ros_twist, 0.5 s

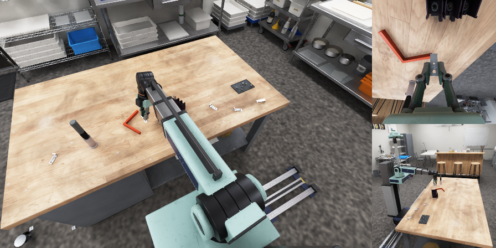R 657 81 131, -10 24 -97, -93 -38 0, 17. Base. Camera 20 138 899, 52 -25 -82, -44 -90 0

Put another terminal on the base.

twist: {linear: {x: 0.056, y: -0.155, z: 0.033}, angular: {x: 0.59, y: 0.24, z: -0.03}}
gripper: {position: 0.000}
cmd_vel: {linear: {x: 0.000, y: 0.000}, angular: {z: 0.000}}
